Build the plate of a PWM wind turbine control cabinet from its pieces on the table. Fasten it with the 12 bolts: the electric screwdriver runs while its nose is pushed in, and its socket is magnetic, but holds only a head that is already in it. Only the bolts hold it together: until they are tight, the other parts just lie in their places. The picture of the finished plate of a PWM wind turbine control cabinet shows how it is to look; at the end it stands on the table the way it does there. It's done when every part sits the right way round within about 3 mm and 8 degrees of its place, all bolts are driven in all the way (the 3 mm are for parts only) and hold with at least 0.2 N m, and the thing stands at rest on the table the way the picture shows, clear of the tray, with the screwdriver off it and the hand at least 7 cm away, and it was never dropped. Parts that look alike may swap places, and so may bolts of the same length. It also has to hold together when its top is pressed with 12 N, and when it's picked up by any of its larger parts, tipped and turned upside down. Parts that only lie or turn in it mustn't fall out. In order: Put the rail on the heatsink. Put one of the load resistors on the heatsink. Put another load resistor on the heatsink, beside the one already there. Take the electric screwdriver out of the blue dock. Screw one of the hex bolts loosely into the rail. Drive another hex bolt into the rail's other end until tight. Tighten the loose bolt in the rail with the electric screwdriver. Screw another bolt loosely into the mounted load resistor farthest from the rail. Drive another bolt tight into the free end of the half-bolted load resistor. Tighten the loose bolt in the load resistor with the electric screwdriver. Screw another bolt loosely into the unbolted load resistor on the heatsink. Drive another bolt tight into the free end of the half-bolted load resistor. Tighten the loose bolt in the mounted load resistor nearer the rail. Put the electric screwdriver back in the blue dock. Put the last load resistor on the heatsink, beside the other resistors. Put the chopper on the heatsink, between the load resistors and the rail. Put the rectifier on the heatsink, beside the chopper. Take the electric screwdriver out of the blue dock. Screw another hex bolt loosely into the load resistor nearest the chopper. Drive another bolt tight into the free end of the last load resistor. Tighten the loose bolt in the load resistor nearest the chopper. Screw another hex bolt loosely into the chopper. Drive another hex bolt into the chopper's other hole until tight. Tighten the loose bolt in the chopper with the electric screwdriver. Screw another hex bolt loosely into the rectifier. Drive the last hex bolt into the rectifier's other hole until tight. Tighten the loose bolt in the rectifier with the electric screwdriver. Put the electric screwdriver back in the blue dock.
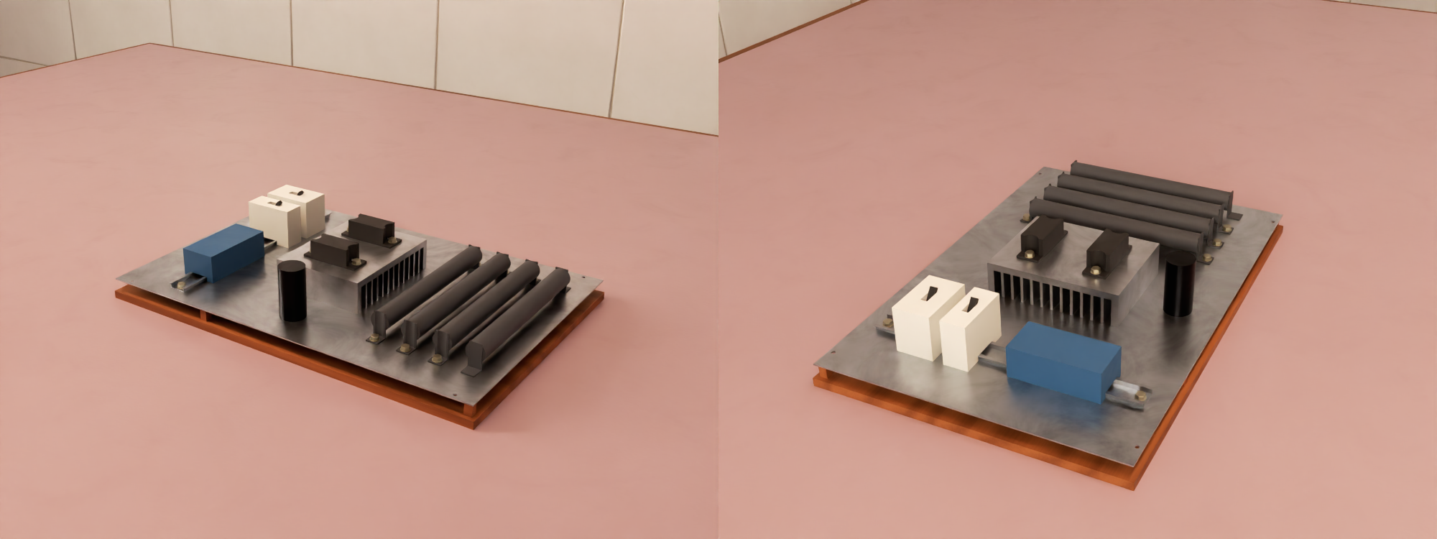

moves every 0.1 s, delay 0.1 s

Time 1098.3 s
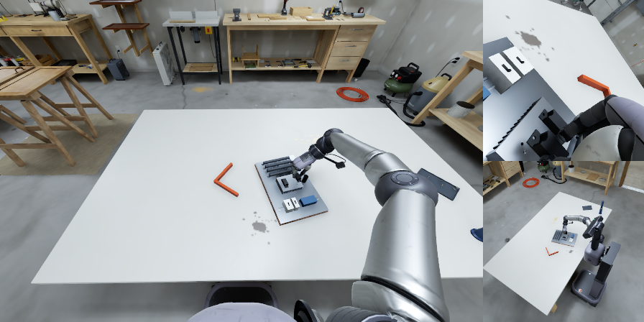C550 R561647351500600499403500476005t513527605i513551606m506538553r492536547e583578292 E500550

R499500499500500500500
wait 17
R499500499
R499502499
R499504499
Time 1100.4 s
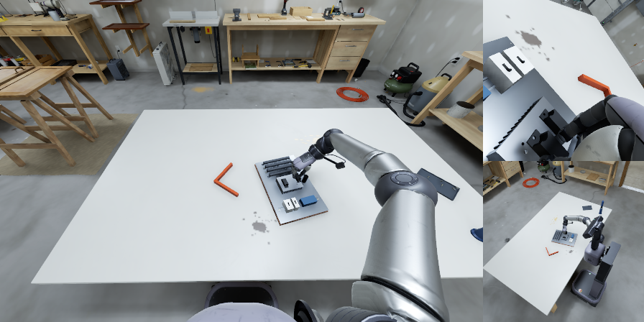C550 R561647351500600499403500476005t513527605i513551606m506538553r492536547e583578292 E500550

R499505500500499501500
R498506500
R498506500501499501500
R498506500501499500500
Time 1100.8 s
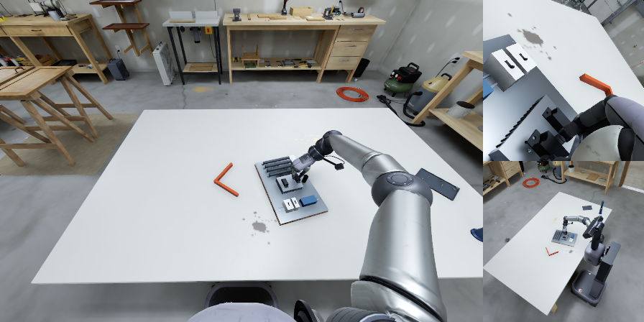C550 R560649351499600499403499476005t513527605i513551606m506538553r492536547e582579292 E500550

R498505499
R498504499
R499503499
R499502499
